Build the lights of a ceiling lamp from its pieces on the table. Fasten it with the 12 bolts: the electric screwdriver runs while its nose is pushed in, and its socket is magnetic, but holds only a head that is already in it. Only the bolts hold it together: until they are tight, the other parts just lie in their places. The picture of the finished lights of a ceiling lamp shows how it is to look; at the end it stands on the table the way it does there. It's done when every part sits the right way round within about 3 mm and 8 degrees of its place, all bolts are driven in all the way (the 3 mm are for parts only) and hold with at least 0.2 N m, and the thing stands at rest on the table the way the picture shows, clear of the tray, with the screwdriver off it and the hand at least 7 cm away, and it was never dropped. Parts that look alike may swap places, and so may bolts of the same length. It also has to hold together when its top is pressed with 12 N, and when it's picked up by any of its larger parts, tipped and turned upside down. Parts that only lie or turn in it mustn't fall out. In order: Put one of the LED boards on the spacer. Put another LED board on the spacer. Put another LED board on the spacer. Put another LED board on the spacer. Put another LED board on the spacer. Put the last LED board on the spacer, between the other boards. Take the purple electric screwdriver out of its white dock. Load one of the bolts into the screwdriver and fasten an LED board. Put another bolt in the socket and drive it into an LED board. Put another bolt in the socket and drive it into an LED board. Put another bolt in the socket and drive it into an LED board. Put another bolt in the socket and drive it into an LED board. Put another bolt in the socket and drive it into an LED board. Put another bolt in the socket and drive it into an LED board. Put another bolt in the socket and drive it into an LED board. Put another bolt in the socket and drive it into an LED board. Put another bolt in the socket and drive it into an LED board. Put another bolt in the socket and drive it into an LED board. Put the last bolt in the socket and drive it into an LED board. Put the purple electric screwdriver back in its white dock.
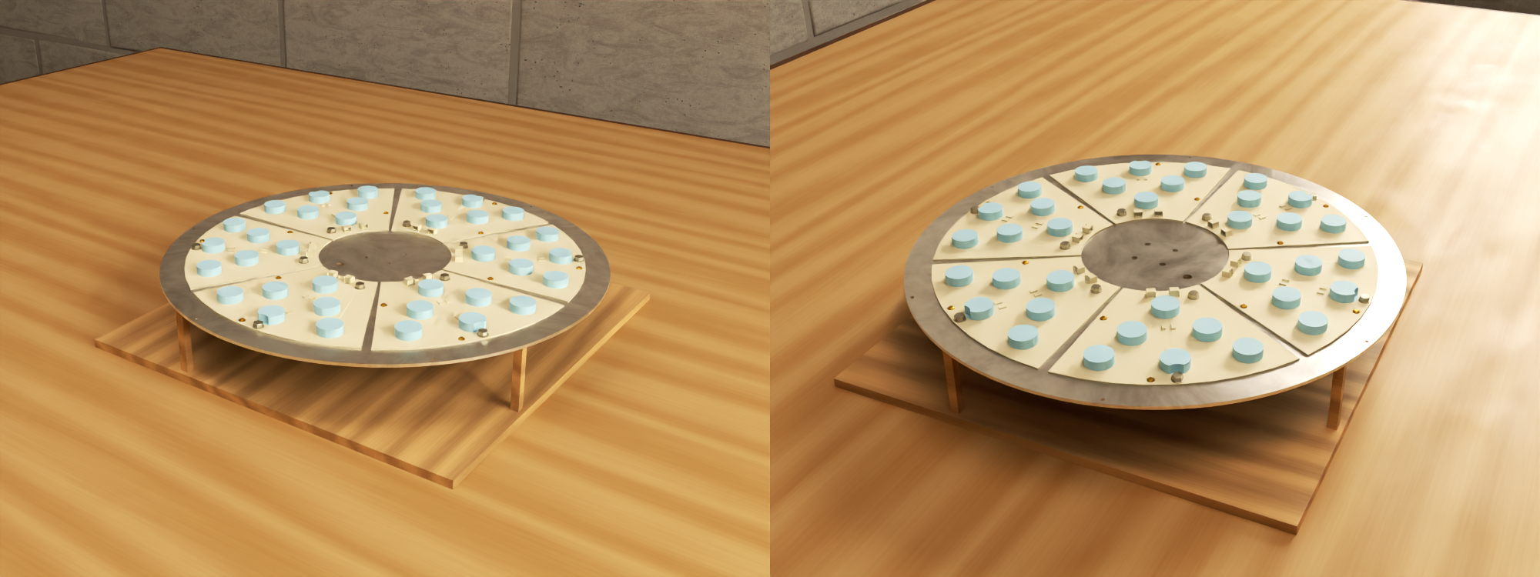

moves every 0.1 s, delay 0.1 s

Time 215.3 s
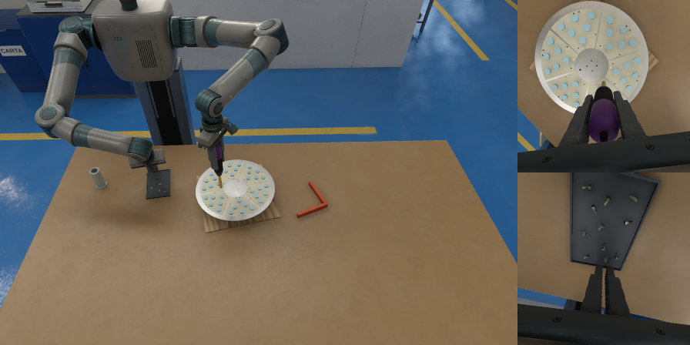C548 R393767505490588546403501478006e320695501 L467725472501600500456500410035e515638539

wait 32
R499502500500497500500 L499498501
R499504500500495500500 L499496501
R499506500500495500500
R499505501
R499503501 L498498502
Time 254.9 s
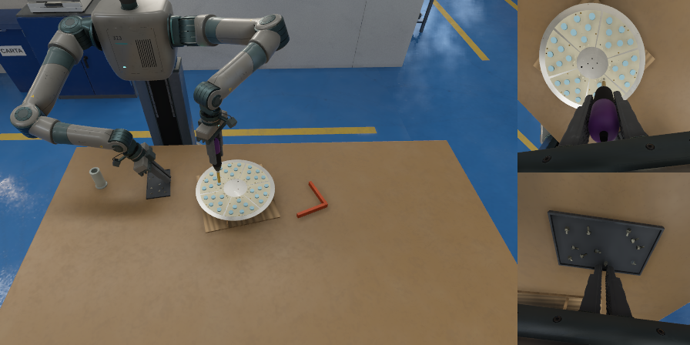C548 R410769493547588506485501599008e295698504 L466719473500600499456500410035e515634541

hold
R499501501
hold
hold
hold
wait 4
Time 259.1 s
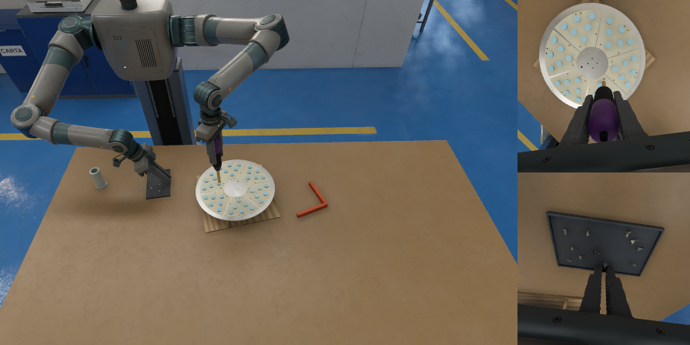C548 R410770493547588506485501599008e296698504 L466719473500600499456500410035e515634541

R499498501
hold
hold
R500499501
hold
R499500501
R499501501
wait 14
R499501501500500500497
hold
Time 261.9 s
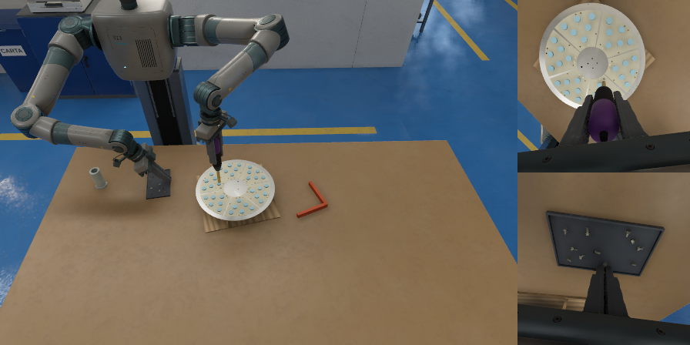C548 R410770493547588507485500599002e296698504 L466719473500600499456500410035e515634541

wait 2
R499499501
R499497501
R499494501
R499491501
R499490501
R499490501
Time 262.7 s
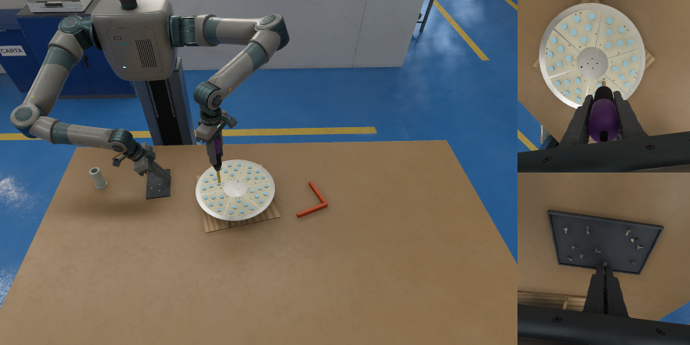C548 R410768493547588507485500599002e295697504 L466719473500600500456500410035e515634541

hold
R499496501
hold
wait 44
R500498501499500500500
R500492501496495500500 L497495502
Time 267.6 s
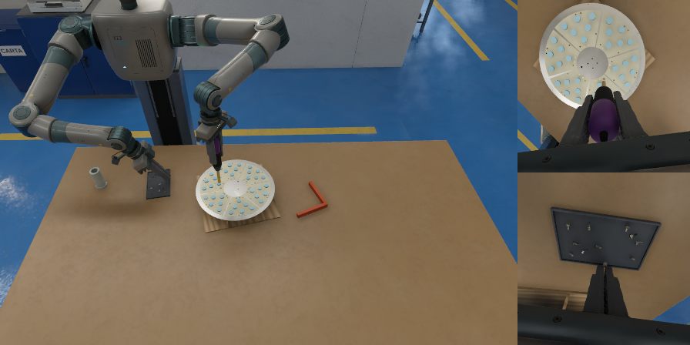C548 R410766493547588507485500599002e295696503 L466719473500600499456500410035e515634541

R500485502491489500500 L494493502
R501481502485480501500 L488490503
R504481503480473501500 L483490504
R506484502477469502500 L477488505501499501500
R507487501476467503500e515476492 L474487504503499502500
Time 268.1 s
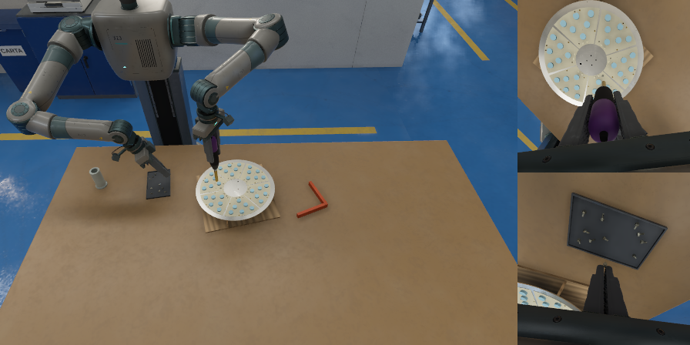C548 R411761493545589502465515592002e296691502 L463716473500600499456499410035e514633540

R506490500476466504500 L471486502505497504500
R506491499477466505500 L471485500507496506500
R506492499477466506500 L471485500508496507500
R505492499477466507500 L471485499508495508500e483499484
R505492499477465508500 L471485499509495508500
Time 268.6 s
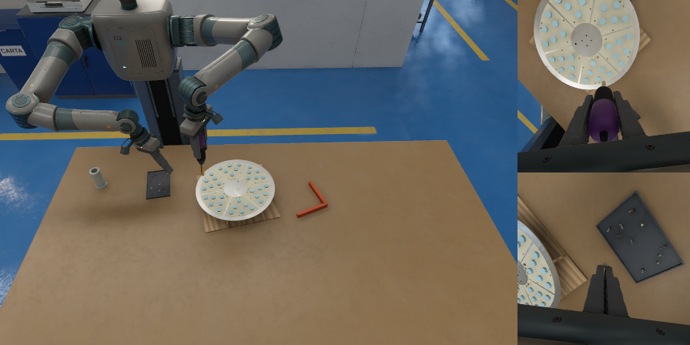C548 R414757493540591492424539553002e303681498 L451711474493599508460504408035e508631535

R505492499478465508500 L471486499509495508500
R505493498479466509500 L471488500509495507500
R505494496479466510500e522473498 L471492501509495506500
R506493495479466511500 L473497502507496505500
R506491494479466512500 L476501503505497504500
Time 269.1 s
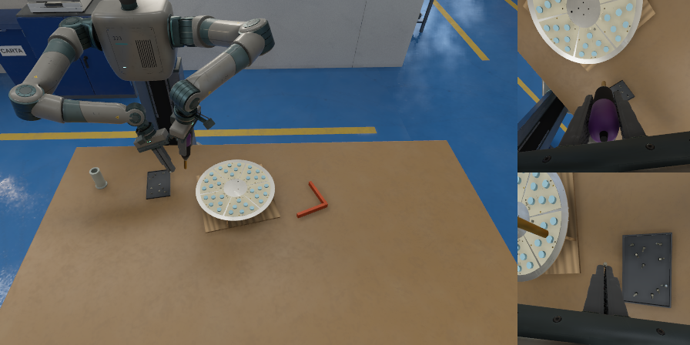C548 R416754491535592481406534493002e312670496 L439707473481596521466514407035e501632528

R507490494480466513500 L482507504504498503500
R509487492481466513500 L486509504
R511486492484473511500 L491510504502499501500
R510488493489481508500 L494509503
R507492496494490504500 L497507503
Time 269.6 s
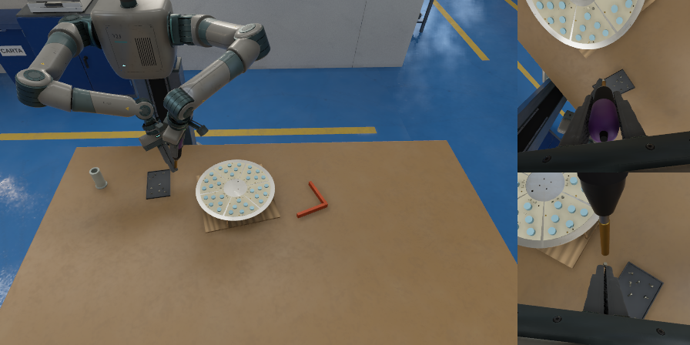C548 R420750488530591470420507441002e323656497 L431710474477594526469518407035e498634524

L497505503
R500498500 L498502503
L498500502
hold
hold
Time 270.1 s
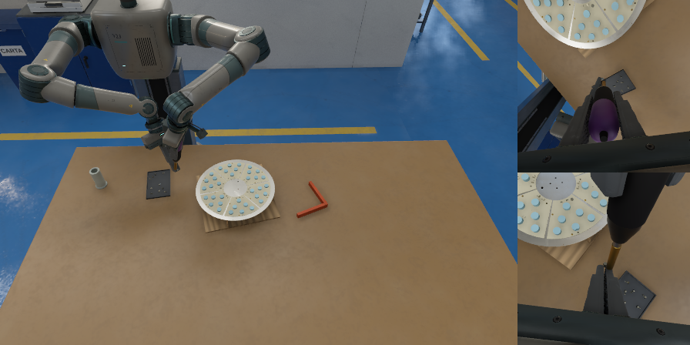C548 R422748486529590468425501433002e326653497 L430713475477594526469518407035e498636523

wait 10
L499498502500500501500
hold
hold
hold
L499497501
L500497502
L501497502501500500500
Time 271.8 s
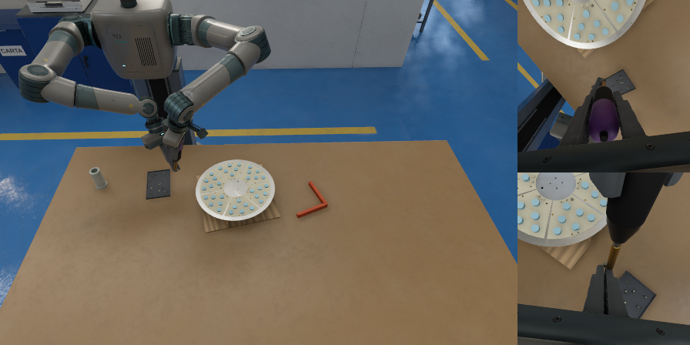C548 R422748486529590468425501434002e326653497 L430713475476594526469518407035e499636524

L501497501
L501497500
L501497500
hold
hold
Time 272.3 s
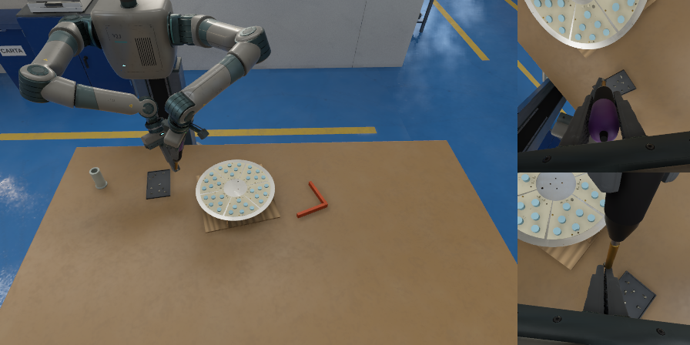C548 R422748486529590468425501434002e326653497 L431713475476593527469519407035e499636524

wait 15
R498498501
R496497501499500501500
R494496501
R495496501
R497496501
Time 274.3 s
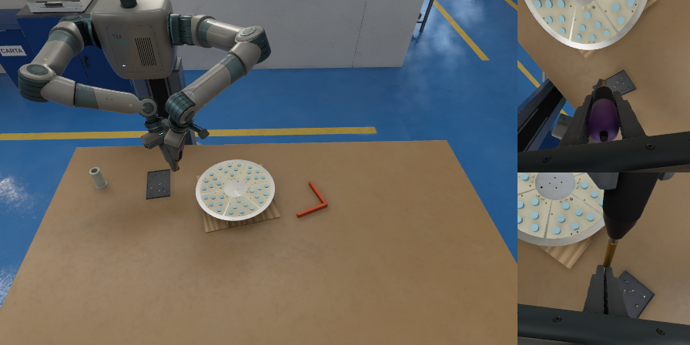C548 R422747486529590468425500434002e326653497 L431713475476593527469519407035e499636524

R498497501
hold
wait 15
R500498501
hold
R500497501
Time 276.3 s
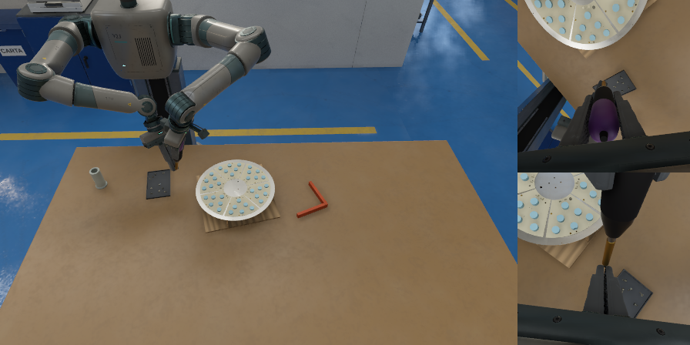C548 R421747486528590468425500434002e325652497 L431713475476593527469519407035e499636524

hold
R499497501
hold
R499497501
R499497501
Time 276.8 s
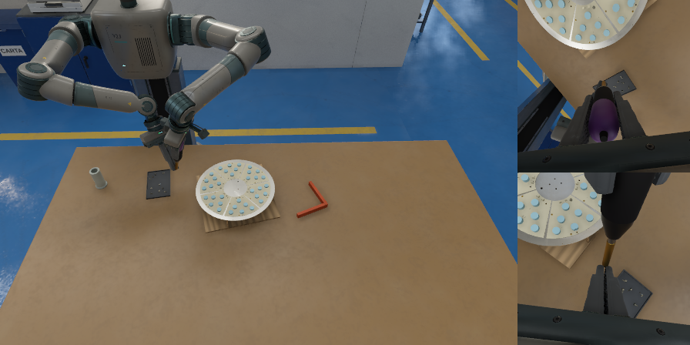C548 R421746486528590468425500434002e325652497 L431713475476593527469519407035e499636524

hold
hold
hold
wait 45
R499499501500500500515
R499499501500500500510
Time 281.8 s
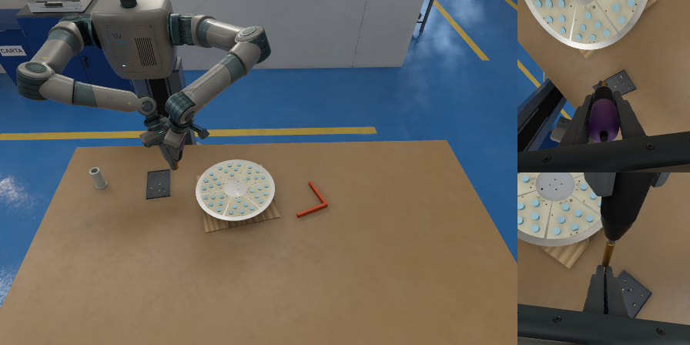C548 R421746486528590468425500434002e325651497 L431713475476593527469519407035e499636524

hold
hold
R498499502 L500496501
R495497505 L502491498
R491497508501502500500 L507487494499500499500
R485500510504507500500 L517488491498500498500
